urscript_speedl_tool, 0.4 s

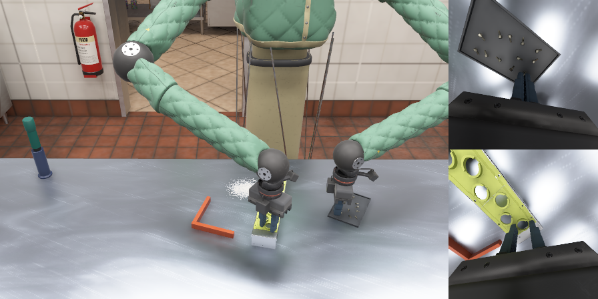R 121 820 829, 1 100 0, 79 -1 -62, 25. L 348 862 933, 0 100 0, -16 0 -99, 2. Base. Camera 877, 0 56 83, 100 0 0

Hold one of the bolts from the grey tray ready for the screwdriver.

speedl(in_tool([0.000, 0.000, -0.003, 0.00, 0.00, 0.00]), a=5) # right
rq_move(162) # right
speedl(in_tool([0.000, 0.001, -0.002, 0.00, 0.00, 0.00]), a=5) # left
rq_move(254) # left
set_base([0.000, 0.000, 0.000])
